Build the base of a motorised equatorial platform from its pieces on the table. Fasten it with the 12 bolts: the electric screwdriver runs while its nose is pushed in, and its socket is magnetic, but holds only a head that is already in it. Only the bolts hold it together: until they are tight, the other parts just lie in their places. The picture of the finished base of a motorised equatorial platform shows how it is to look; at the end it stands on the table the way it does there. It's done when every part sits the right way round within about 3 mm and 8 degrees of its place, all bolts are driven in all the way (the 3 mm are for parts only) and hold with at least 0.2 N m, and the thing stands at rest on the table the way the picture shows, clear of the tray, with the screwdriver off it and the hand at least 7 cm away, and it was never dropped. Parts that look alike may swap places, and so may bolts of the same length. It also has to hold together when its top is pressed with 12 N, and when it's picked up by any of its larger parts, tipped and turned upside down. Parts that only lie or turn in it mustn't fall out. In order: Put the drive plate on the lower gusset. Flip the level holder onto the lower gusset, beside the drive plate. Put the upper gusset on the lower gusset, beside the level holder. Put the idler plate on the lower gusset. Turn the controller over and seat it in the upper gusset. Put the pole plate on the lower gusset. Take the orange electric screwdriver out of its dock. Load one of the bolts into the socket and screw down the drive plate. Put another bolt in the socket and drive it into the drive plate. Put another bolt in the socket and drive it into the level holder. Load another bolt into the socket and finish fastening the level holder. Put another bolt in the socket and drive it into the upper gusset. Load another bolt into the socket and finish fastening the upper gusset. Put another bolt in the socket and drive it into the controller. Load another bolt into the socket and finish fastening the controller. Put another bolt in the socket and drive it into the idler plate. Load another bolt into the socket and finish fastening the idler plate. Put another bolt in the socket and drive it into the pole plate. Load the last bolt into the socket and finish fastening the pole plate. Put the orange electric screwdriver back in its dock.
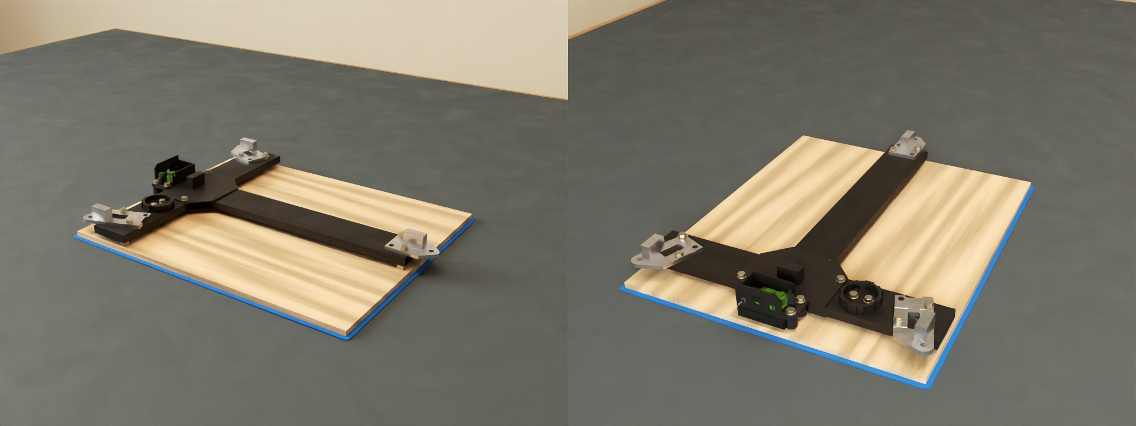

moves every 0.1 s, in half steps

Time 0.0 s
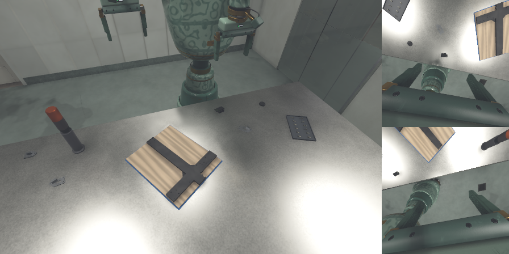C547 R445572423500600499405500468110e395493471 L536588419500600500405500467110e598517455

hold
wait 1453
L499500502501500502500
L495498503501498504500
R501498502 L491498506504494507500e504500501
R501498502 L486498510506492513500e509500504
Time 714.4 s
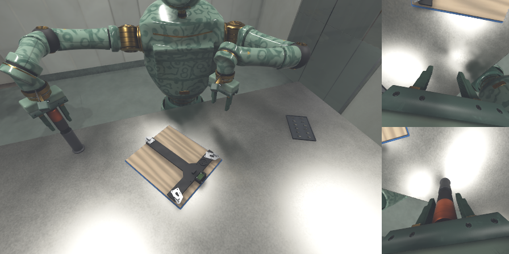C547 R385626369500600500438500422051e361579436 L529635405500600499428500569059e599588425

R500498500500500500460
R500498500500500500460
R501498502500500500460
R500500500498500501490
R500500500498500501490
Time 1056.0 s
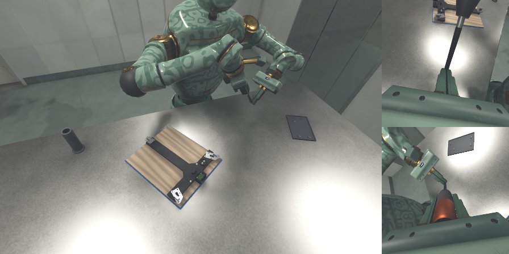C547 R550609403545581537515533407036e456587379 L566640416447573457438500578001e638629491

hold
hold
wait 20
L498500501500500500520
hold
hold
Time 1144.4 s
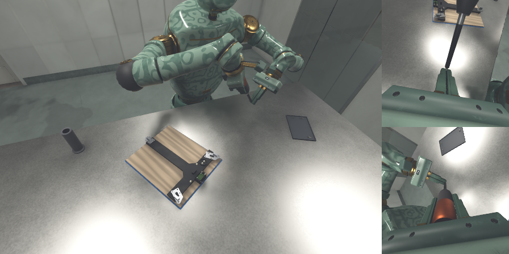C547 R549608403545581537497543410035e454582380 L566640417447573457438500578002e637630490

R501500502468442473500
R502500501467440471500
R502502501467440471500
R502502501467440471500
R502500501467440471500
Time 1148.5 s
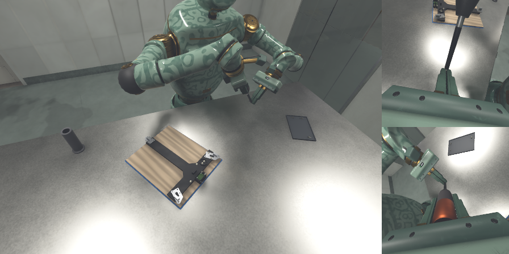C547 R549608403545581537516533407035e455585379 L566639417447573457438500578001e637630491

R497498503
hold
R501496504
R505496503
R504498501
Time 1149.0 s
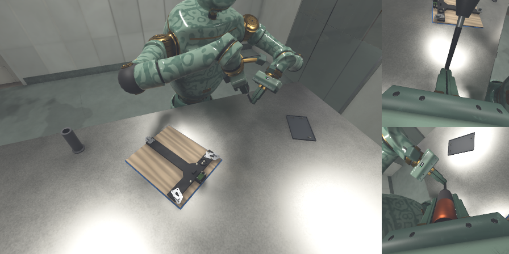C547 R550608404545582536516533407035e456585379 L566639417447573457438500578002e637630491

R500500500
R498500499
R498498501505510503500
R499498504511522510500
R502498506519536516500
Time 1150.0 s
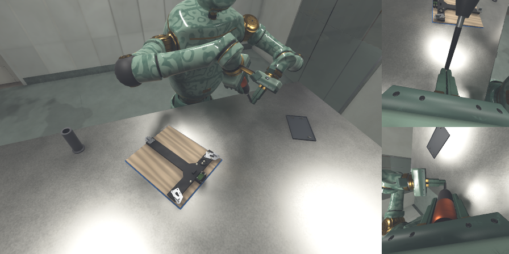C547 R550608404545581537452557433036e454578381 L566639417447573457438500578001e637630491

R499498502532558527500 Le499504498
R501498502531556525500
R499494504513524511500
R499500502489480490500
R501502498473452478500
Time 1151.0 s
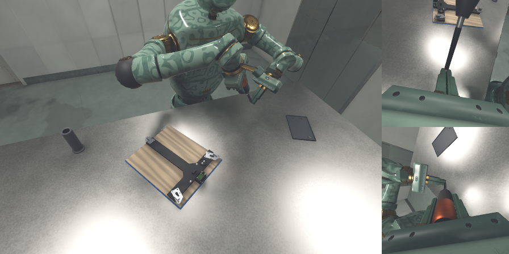C547 R550608404545581537474551418035e454580380 L566639417447573457438500578001e637631491

R499498502500502500500
hold
hold
hold
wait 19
L498500501500500500520
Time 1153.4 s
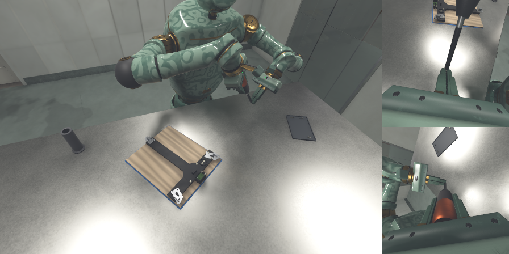C547 R550608404545581536473551419035e454580380 L566639417447573457438500578002e636631491

hold
hold
hold
hold
hold
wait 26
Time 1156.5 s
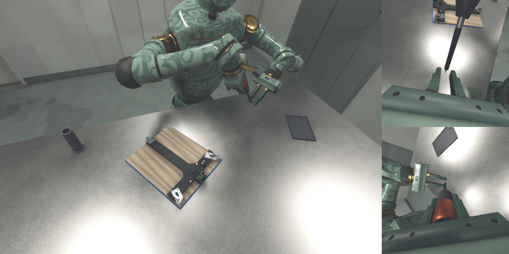C547 R550608404545581536473551419035e454580380 L565639417447573457438500578022e636631491

hold
hold
hold
hold
hold
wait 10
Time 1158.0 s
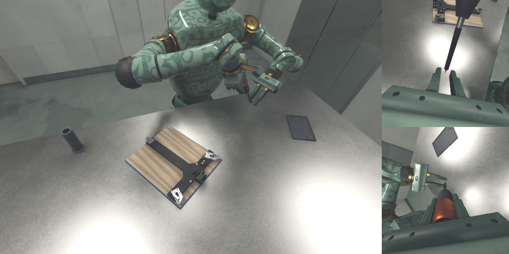C547 R550608404545581536473551419035e454580380 L565639417447573457438500578022e636631491

hold
hold
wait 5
L501498502
R493490496 L507492502
R484480486499498502500 L519484503501504498500
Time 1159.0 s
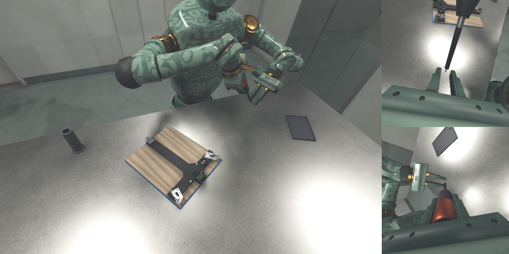C547 R549608403545581536473551419035e453580380 L566639417447573457438500578022e637630491

R470478465494498508500 L538486494503510489500
R457482439485496514500 L556494479506518482500
R448488421480494518500 L570500467506524478500
R446492413479494520500 L576504461507528473500
R442490414479492520500 L580508460509530471500
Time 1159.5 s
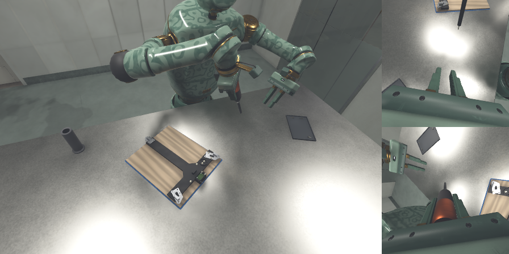C547 R538604386532591526471536411035e451575382 L583638410453583471454505589022e638621485

R438488417479492520500 L584508457508530469500
R438488417479492520500 L584512457506528469500
R438488417480490518500 L582518459506528469500
R438492415484488517500 L584522459508528469500
R438496415485488514500 L584524457508528469500
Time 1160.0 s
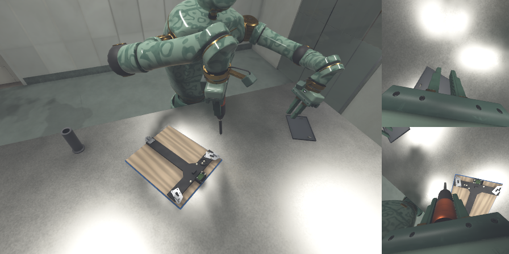C547 R521602363513598512475515404035e450571384 L606643399472595489483507598022e633612472

R438502417487488512500 L583528455506528467500
R441508419489488511500 L581528455506528467500
R443510418490486509500 L572532460505526472500
R445510418491484506500 L560538467504522476500
R445510419493484506500 L540538479502514483500
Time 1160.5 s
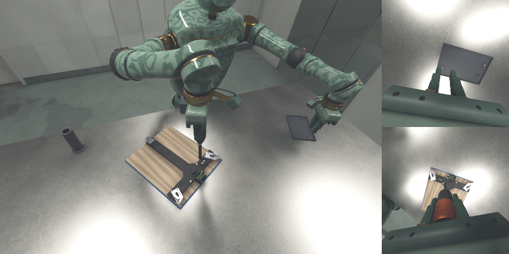C547 R505605340504600504488504401035e452574382 L627652388495600500510501600022e620608458

R443508420493484506500 L516534491499506490500
R449512427493486504500 L504522499
R456520435495488503500
R468528457497490505500
R485532481
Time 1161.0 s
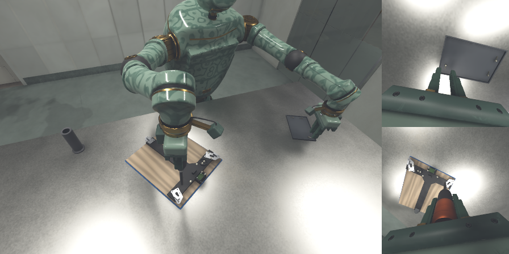C547 R492610322499600501500501400035e459579380 L629657386499600500513500599022e619610457

R495520495
R498506501
hold
hold
hold
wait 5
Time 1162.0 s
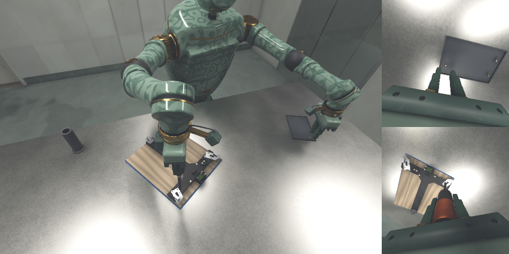C547 R492614321499600500500500400035e458581379 L629657387499600500512501599022e619610457

hold
hold
hold
hold
hold
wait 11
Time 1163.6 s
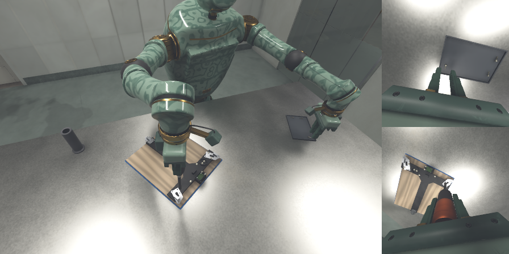C547 R492614321499600500500500400035e458581379 L629657386499600500512501599022e619610457

hold
hold
hold
hold
hold
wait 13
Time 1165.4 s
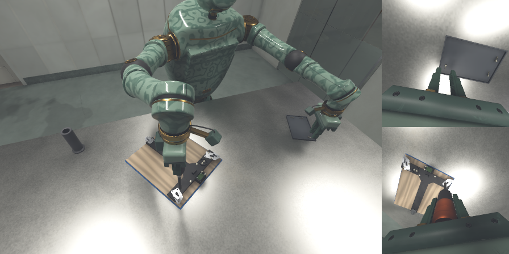C547 R492614321499600500500500400035e458581379 L629657386499600500512501599022e619610457

hold
hold
hold
hold
hold
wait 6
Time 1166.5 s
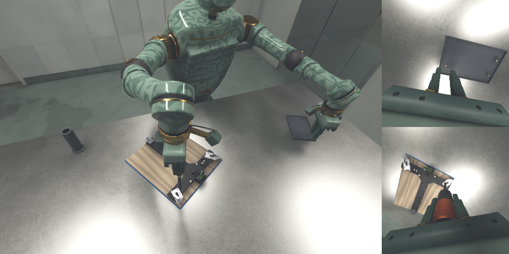C547 R492614321499600500500500400035e458581379 L629657386499600500512501599022e619610457

hold
hold
hold
hold
hold
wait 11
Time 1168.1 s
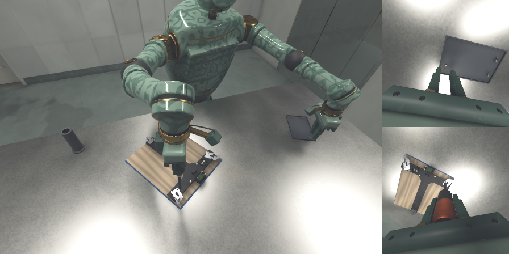C547 R492614321499600500500500400035e458581379 L629657387499600500512501599022e619610457

hold
hold
hold
hold
hold
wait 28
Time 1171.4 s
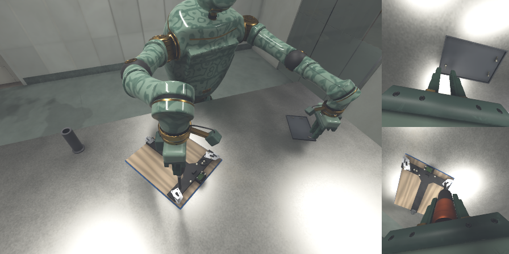C547 R492614321499600500500500400035e458581379 L629657387499600500512501599022e619610457

R499500502 L501500502500498500487
R498510501 L501502502
R498518499 L498504501500498500500
R498518499 L498504501500498500500
R498512501 L501504502500498500500
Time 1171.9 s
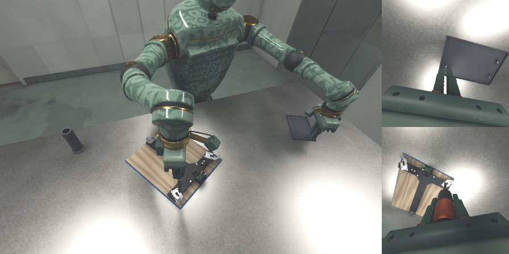C547 R492618320499600500500500400035e457584379 L629658386499600500510500599007e618610456

R497506503 L501502502500498500500
L499504502500498500500
L499506502
R501498504 L499508504500498500500
R502498501 L499510504
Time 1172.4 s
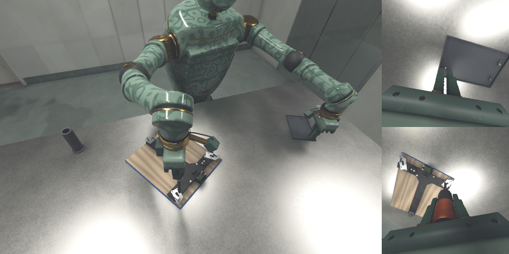C547 R491619320499600500500500400035e456584379 L629660387499600500509500600007e618611457

L501510502
hold
R498498501 L498500501500500500493
R496498501
R497496503498500501500
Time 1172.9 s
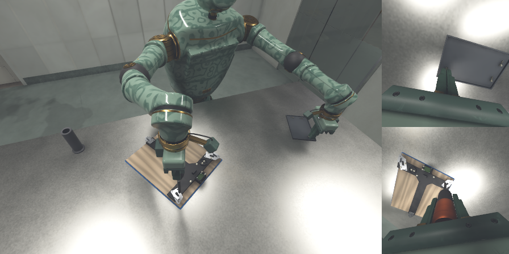C547 R491619320499600501500501400035e457585379 L629661387499600500508500600001e618612457

R499496504
R501496504
R502498501
hold
R500498500
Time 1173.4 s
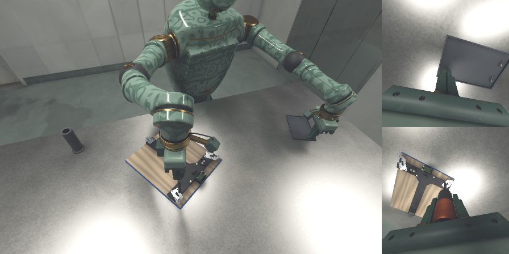C547 R491620320499600500500500400035e456585379 L629661387499600500508500600002e618612457

hold
hold
R498496501
hold
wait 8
R501496502498500501500
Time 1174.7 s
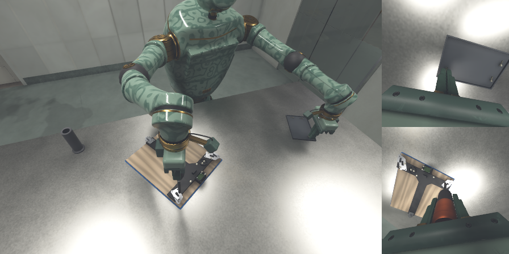C547 R491620320499600500500500400035e456585379 L629661387499600500508500600002e618612457

hold
hold
hold
hold
hold
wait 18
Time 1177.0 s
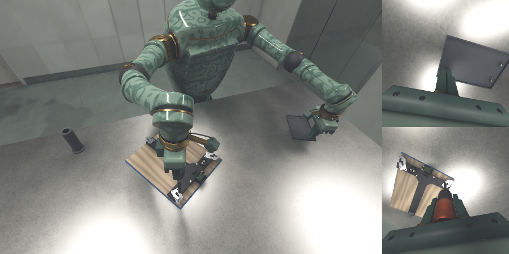C547 R491620320499600500500500400035e456585379 L629661387499600500508500600002e618612457

R498498501 L499496502
R498500501 L497482503
R498502501 L489466507499498502500
R498504501 L473454516496492507500
R498506501 L454454523496484516500
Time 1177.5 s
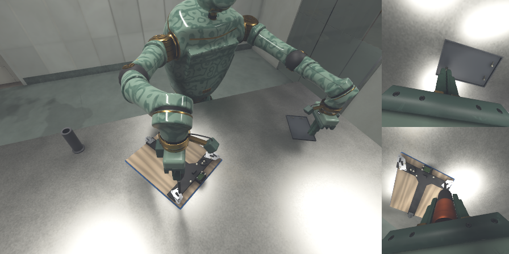C547 R491620320499600500500500400035e456585379 L626655388497600498506502600002e622611459

R498510501 L434464530494478524500
R498510501 L419470538493474529500
R498508501 L417470545494474531500
L415470546494474531500
R499508498 L414474542494472531500
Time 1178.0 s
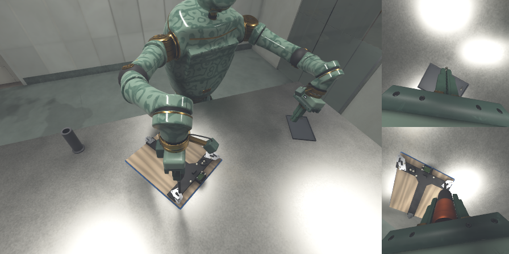C547 R491621321499600500501500400035e455586379 L605646399475596487481508598002e632615472

L415478537494472531500
L413482538492472531500
L413486540492472531500
L413486540492472531500e507544540
L417488539492474531500
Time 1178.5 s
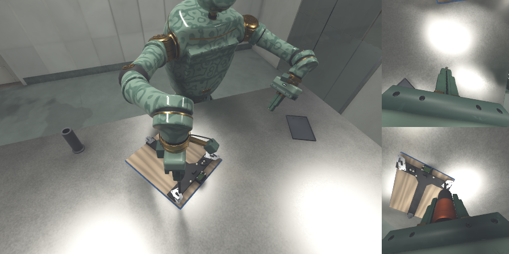C547 R491621321499600500501500400035e456586379 L582641409456585470453507588002e637623484

L423490537493476529500
R500508500 L434492532494480524500
L450496524494486518500
R498508499 L471498514497490511500
L487498506
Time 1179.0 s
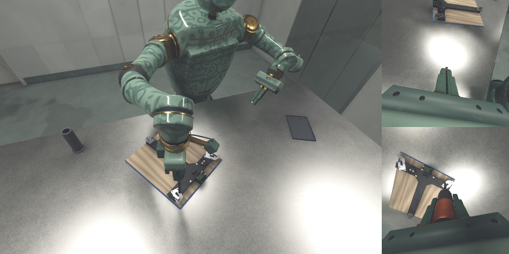C547 R491621321499600500501500400035e455586379 L566639416447573457438500578002e636631490

hold
hold
hold
hold
R498508501
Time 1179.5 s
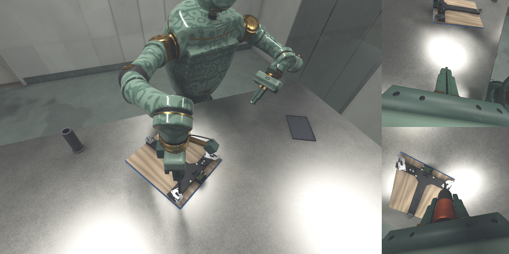C547 R491622321499600500501500400035e455586379 L566639417447573457438500578002e636631490

hold
hold
R499508498
hold
hold
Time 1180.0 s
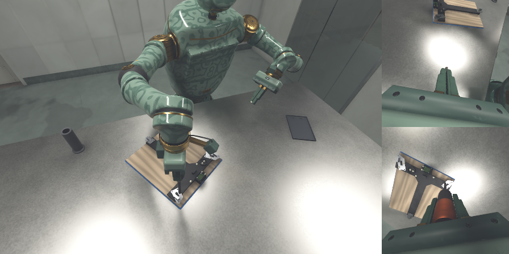C547 R491622321499600500501500400035e455586379 L566639417447573457438500578002e636631490

R500508500
hold
hold
hold
hold
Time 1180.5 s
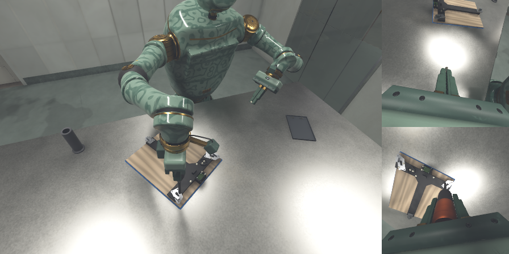C547 R491622321499600500501500400035e455586379 L566639417447573457438500578002e636631490

hold
hold
hold
hold
hold
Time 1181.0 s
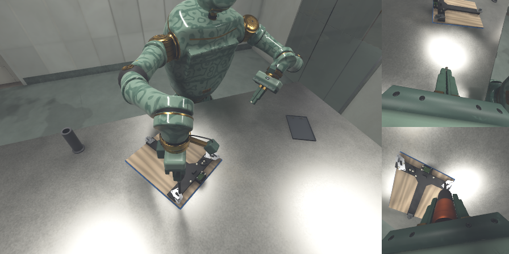C547 R491622321499600500501500400035e455586379 L566639417447573457438500578002e636631490

hold
R498508499
hold
hold
hold
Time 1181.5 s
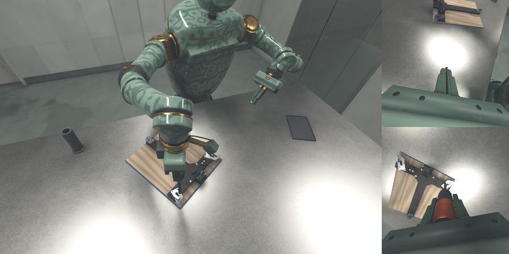C547 R491622321499600500501500400035e455587379 L566639417447573457438500578002e636631490

hold
hold
hold
hold
hold
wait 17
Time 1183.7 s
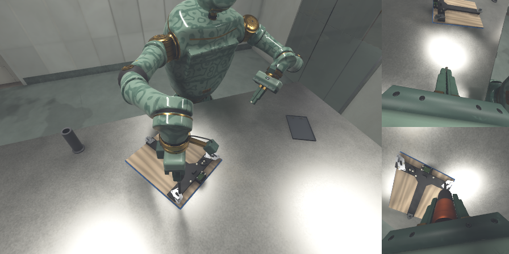C547 R491622321499600500501500400035e455587379 L566639417447573457438500578002e636631490

R500500500
R500486500
R501466502
R503440505
R513432517499502498500
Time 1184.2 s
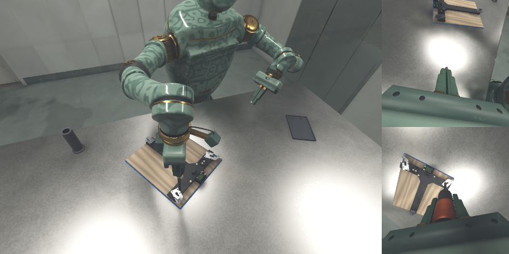C547 R492613321499600500500500400035e457583379 L566639416447573457438500578002e636631490

R528446536501508498500
R540462556503512497500
R546474572503514497500
R553480581505514495500
R556484584507516494500
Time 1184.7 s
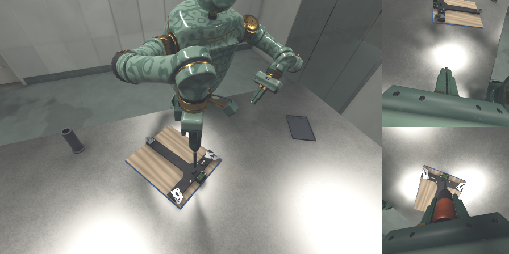C547 R505605339503600501488502401035e452576382 L566639416446573457438500578002e636631490

R558484584509516494500
R558484584508514492500
R558486584510514491500
R557490582513514488500
R558494584515512486500
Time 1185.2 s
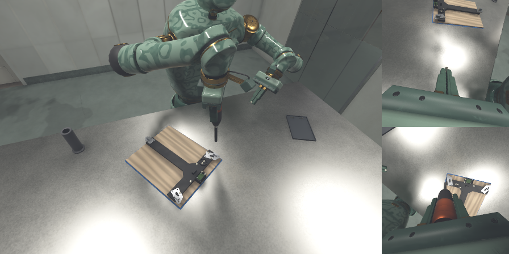C547 R521603361512599509475512404035e451571383 L566639416447573457438500578002e636631490

R558500584515510486500
R558504586516510483500
R560508583520510480500
R560508585521508480500
R562506585523508479500
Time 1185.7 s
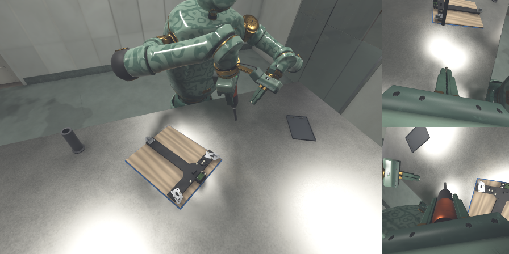C547 R537605384529593523471532410035e452574382 L566639416447573457438500578002e636631490

R560504583523508477500
R557504580521506478500
R547502568518506481500e507516494
R534500549513504486500
R518498530508502492500
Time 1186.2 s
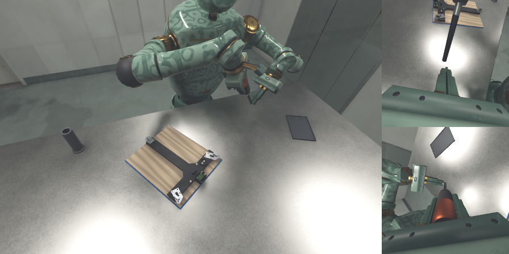C547 R550606401544583535472550418035e455579380 L566639416446573457438500578002e636632490

R507496512
R501496504501500498500
hold
R498498501502500499500
hold
